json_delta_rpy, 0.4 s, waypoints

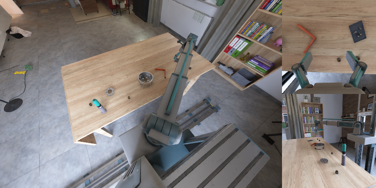R 565 -639 187, 25 3 -97, 6 -100 -1, 96. Base. Camera 14 136 844, 45 -26 -85, -50 -87 0

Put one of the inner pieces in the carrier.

{"arm": {"position": {"x": -95.6, "y": -65.5, "z": -119.5}, "rotation": {"roll": -0.4, "pitch": -6.9, "yaw": 1.5}}}
